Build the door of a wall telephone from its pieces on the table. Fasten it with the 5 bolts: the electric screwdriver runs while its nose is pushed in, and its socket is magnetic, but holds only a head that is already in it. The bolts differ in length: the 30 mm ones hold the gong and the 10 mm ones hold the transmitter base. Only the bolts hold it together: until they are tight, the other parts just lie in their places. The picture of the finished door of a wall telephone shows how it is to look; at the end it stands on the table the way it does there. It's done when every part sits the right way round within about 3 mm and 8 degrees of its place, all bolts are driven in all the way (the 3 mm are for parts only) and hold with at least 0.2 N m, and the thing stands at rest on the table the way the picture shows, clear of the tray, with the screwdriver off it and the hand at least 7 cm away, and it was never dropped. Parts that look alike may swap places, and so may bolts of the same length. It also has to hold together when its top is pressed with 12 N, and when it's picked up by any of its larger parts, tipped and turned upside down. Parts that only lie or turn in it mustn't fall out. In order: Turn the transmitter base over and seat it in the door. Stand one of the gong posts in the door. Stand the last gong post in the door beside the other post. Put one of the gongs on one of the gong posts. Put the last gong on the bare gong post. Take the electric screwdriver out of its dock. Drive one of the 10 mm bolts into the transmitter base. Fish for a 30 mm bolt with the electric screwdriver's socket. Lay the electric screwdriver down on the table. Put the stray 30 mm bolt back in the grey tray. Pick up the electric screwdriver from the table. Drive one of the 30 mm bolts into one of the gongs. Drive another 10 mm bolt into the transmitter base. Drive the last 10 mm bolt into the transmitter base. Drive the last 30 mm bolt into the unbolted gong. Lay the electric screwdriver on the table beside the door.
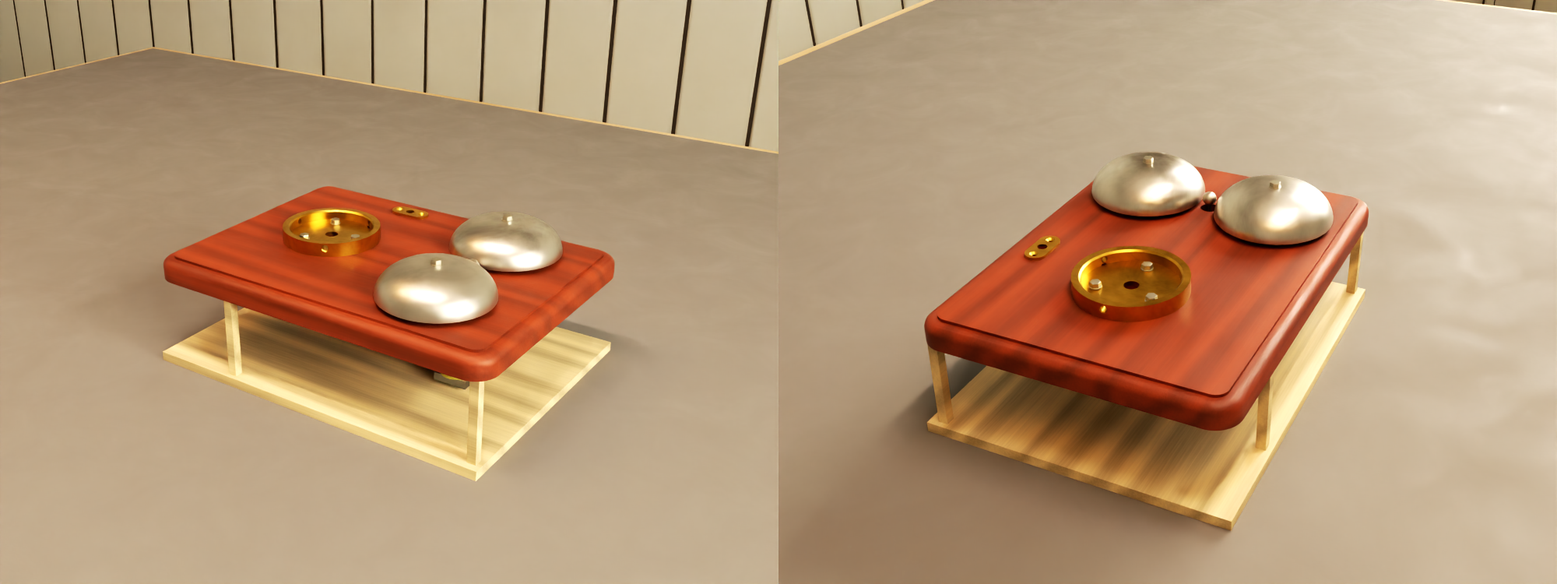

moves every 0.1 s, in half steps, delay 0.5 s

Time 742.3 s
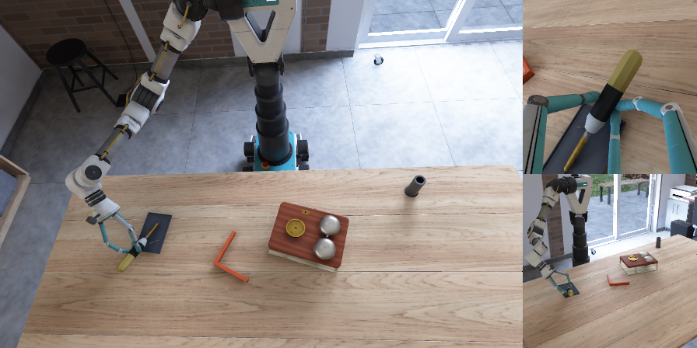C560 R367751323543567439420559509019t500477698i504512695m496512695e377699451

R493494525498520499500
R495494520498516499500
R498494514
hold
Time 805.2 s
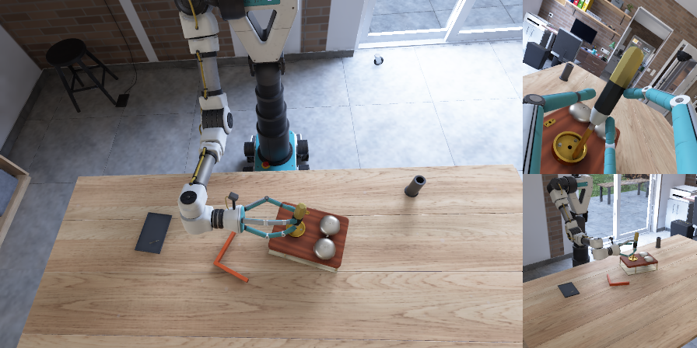C560 R503714331600507497497499400048t500469700i526515699m474515700e441708425

Rt500508500i494496500m507496500
R502498501t500513500i490494500m511494500
Rt500511500i490494500m510494500
Rt500503498i497498498m504497498
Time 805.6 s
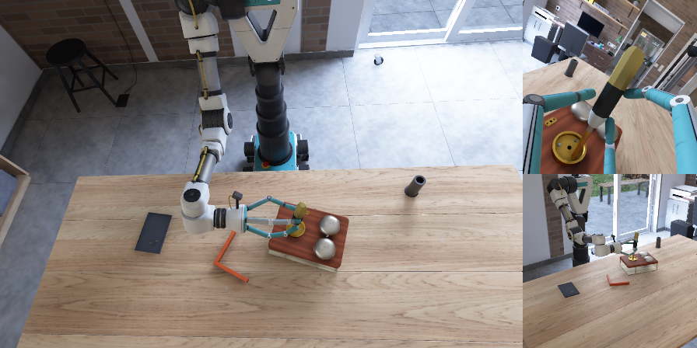C560 R505713331599513499499498400048t500469700i526515699m473515700e441707424

Rt500504497i495495497m504495497
Ri496495497m503495497
Rm502496498
Ri498496499
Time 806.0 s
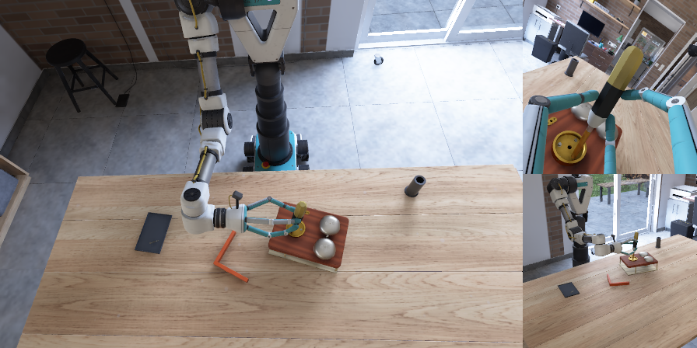C560 R505713331599513499499498400037t500476701i521513700m479514701e441707424

Rt500505499m502496499
hold
hold
Rm502496499
Ri498496499
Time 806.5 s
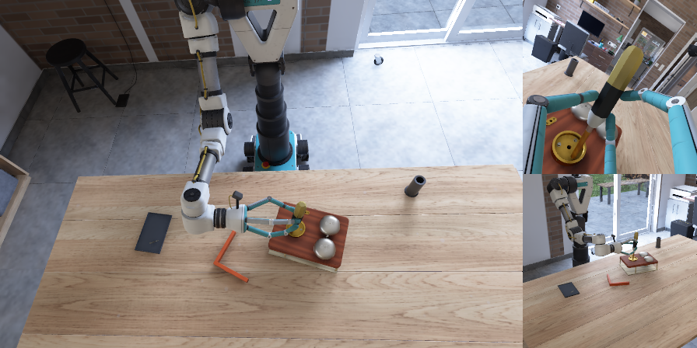C560 R505713331599513499499498400035t500475699i520512699m480513699e441707423

Rm501496499
Rt500509498i494493498m506493498
Rt500519494i481485492m518486493
Rt500530489i468478485m531478486
Rt500532488i468477484m531477485
Rt500534487i472476485m527476486
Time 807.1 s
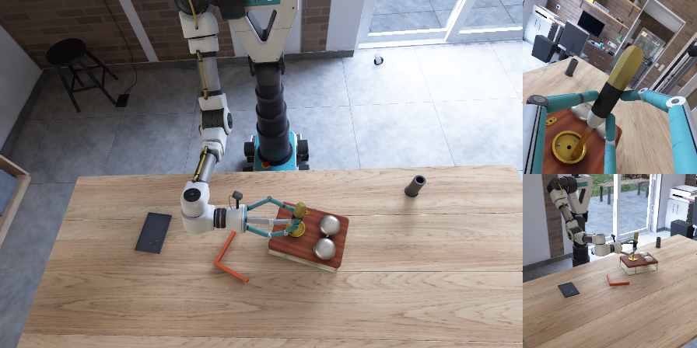C560 R505713331599513499499498400036t500475699i520512699m480513699e441707423

Rt500532488i479475487m521475487
Ri479474487
Ri480474488m520475488
Rt500533488m519475488
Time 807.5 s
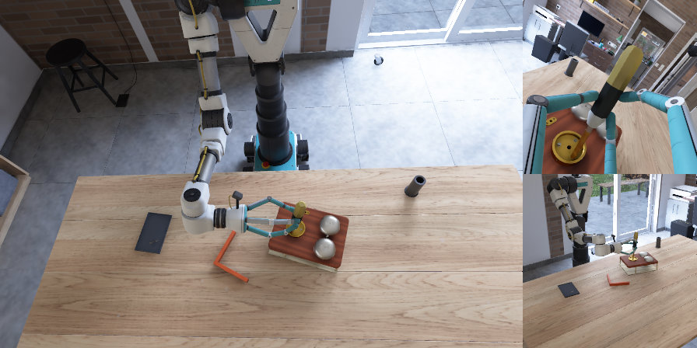C560 R505713331599513499499498400028t500476699i515511697m486511698e441707423

Ri481474488m518474488
Ri482474488
Rm517474489
Ri483473488m516474489
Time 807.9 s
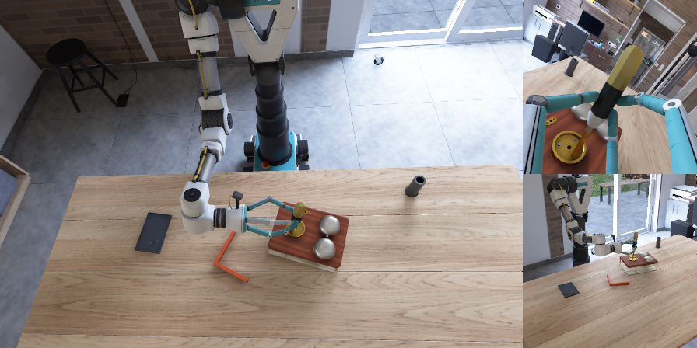C560 R505713331599513499499498400024t500475698i511510696m490511697e441707423

hold
Ri484473489m515474490
Ri485473489m514474490
Rm513473490
Ri486473489m512473490
R501496503m511473490
R499496502i487473490
R494498499t500535487i488472490m510473491
R490498498m509472491
R486498496i489473490
R486498498
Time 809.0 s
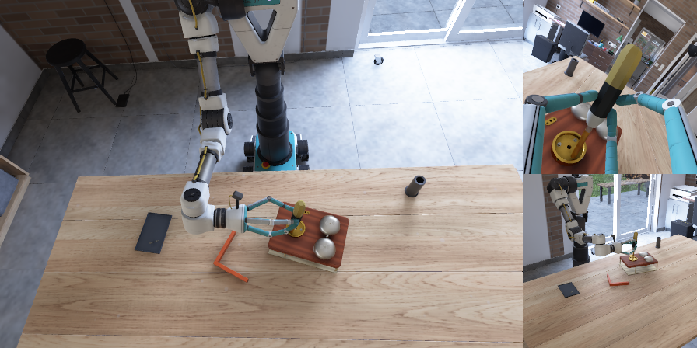C560 R505713331599513499499498400023t500474699i511509696m490509697e441707423

R487498499
R491498500i489474491m510474490
hold
Rm511474490
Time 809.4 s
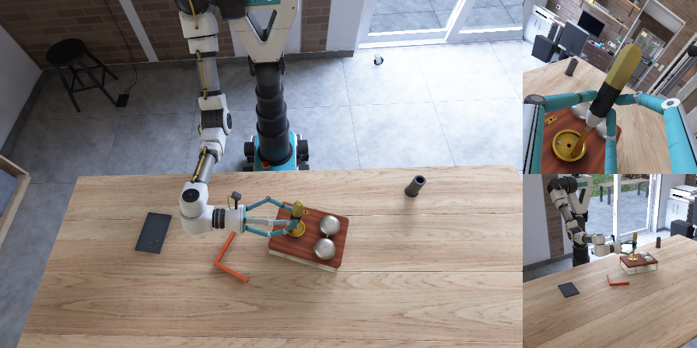C560 R504713331599513499499498400023t500473699i511508696m489509697e440707423

R499498502t500535488i472482486m529482484
hold
hold
Ri481477487m521478487
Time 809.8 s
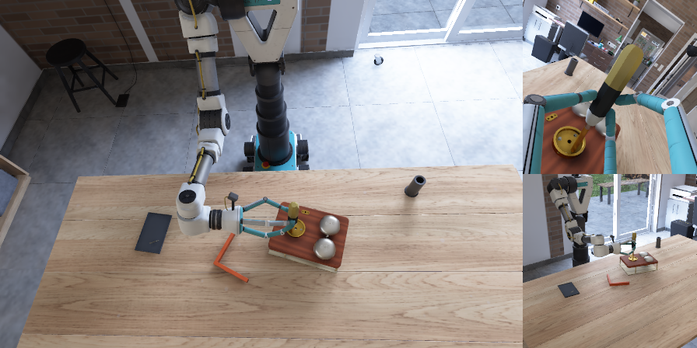C560 R502713330599513499499498400024t500473699i511508696m488508698e439706422

Ri481476487m521477486
Rm520476487
Ri482475487
R504502502m519476487
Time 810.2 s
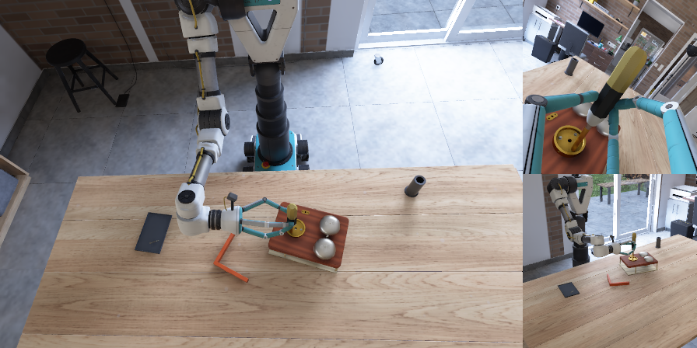C560 R501713330599513499499498400020t500476698i505511695m494511696e439706422

R504506502
R501508503i483475488
R501508503m518476488
Rm517476488
R501506503i483475488
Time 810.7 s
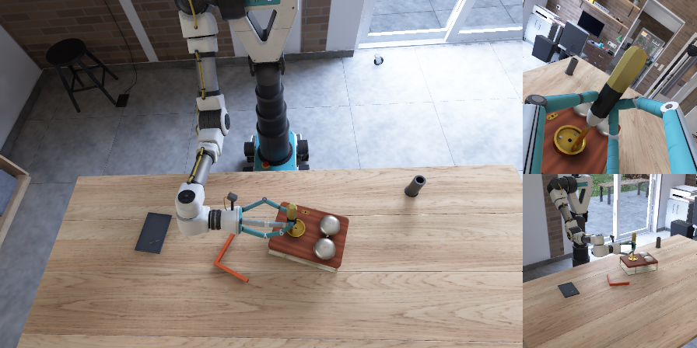C560 R501713330599513499499498400019t500475698i505510695m494510696e439706422

R501506503i484475488m516476489
R502508501
Ri484474488m515475489
Rm514475489
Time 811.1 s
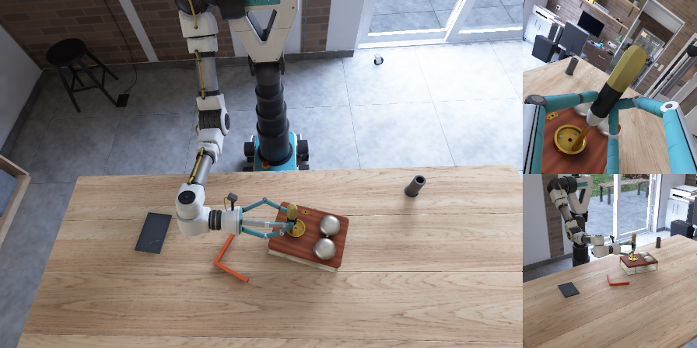C560 R502714330599513499499498400019t500475698i505510695m495510696e439706422

R501506503i485474488
Rt500534488m513475489
R501508503
Rt500533489i485473487
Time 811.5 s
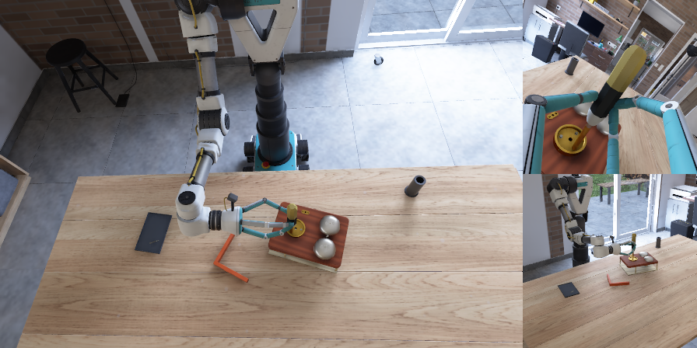C560 R502714330599513499499498400019t500475698i505510695m495510696e439706422

R503508503i486474488m511475490
hold
Ri487474489m510475491
R501508503t500535488
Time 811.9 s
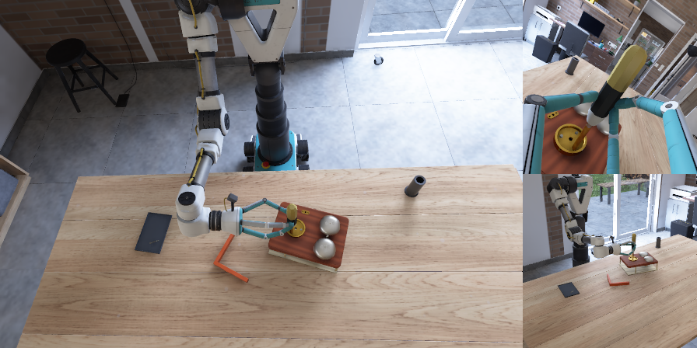C560 R501714330599513499499498400019t500475698i506510696m495510696e439706422

Rm509475491
R501508503i488474489m508475491
hold
Ri488473489m507475492
hold
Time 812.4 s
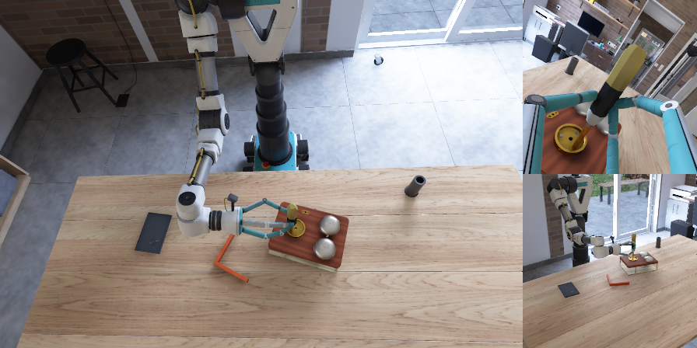C560 R502715330599513499499498400019t500474698i506509695m495509695e439706422

R501510503i489473489m506474492
Rm505474492
R501508503
Rt500536487i490473490m504474493
hold
Rm503475493
R503508503
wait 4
Re452500500
hold
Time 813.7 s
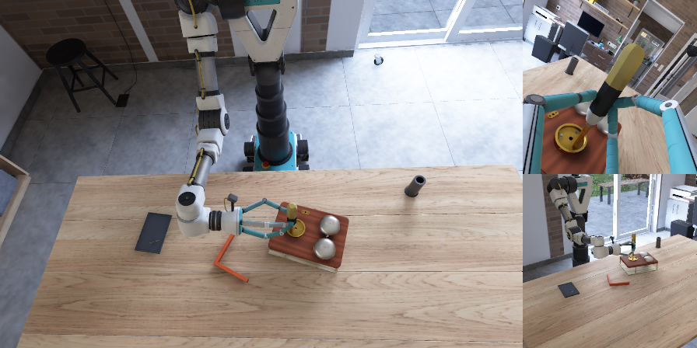C560 R501715330599513499499498400018t500473699i506508695m495508695e439706422

hold
hold
R501506503m502475494
R504504502t500535488i477483487m521482487
hold
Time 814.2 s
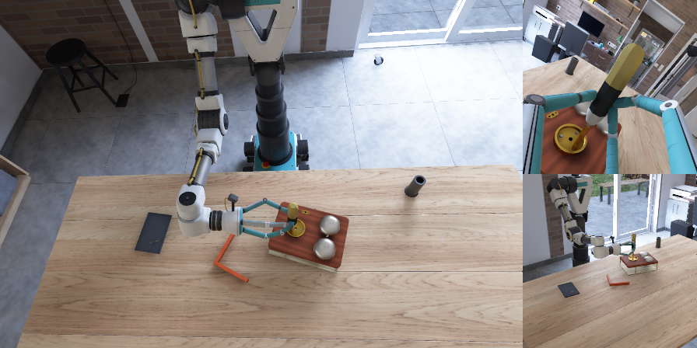C560 R502715330599513499499498400018t500473699i506508695m495508695e438706422

Ri477482487
R501504503t500533489i478479487m521480486
R501504503m521479486
hold
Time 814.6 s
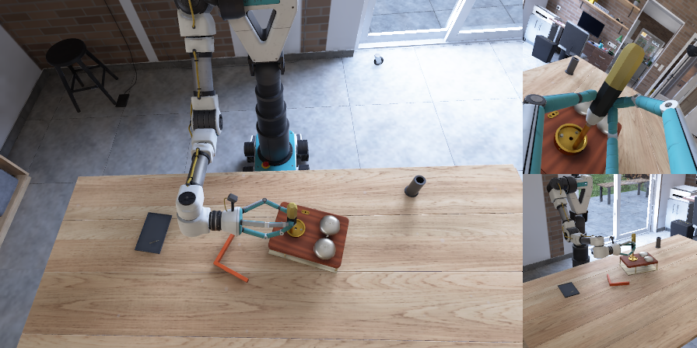C560 R501715330599513499499498400018t500473699i506508695m495508696e433706422

hold
Ri479479487
Rt500528491i481483489m518483489
Rt500512497i492492496m508492496
Rt500499500i500500501m499500500
Rt500499500i501500500
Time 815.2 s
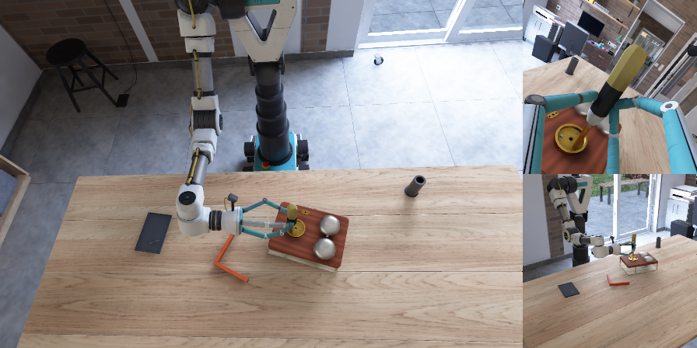C560 R502715330599513499499498400019t500475698i505510695m496510695e433706422

Rt500499500i501501500m498501500
Rt500499500i501501499m497501500
Rt500496500i504502500m494502501
Rt500493501i514504502m482505503
Ri515503503m483504503
Rt500498501i512502503m487502503
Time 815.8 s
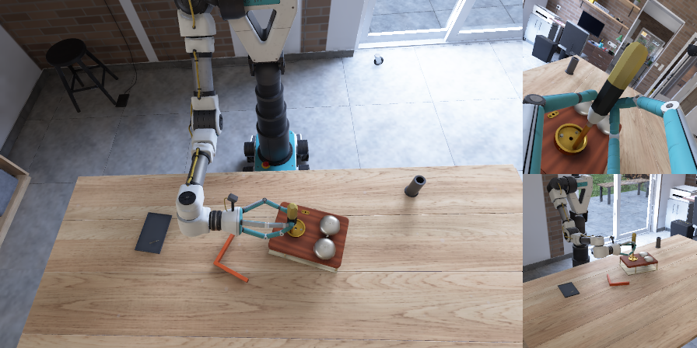C560 R501715330599513499499498400022t500473698i507511696m496511696e433706422

Rt500502500
R503498503500500496500t500504500i503500501m497500501
R503498508500502491500t500504500
R506500511500504487500
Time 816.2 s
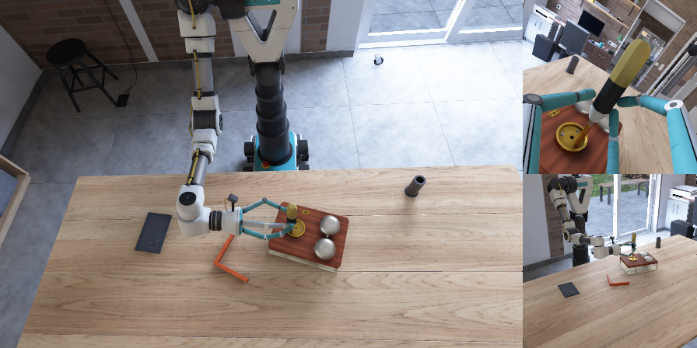C560 R501716330599513499499498400033t500468699i513513696m488513697e433706423

R506500511500504485500
R505500509499504488500
Ri501500500
hold
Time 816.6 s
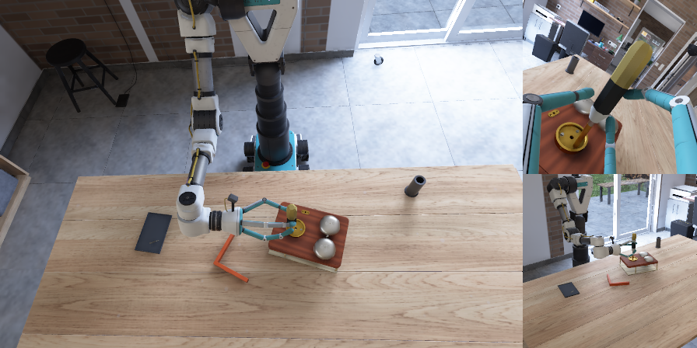C560 R501715330599513499499498400048t500467699i525515699m475515700e433706423

hold
hold
R503498503
hold
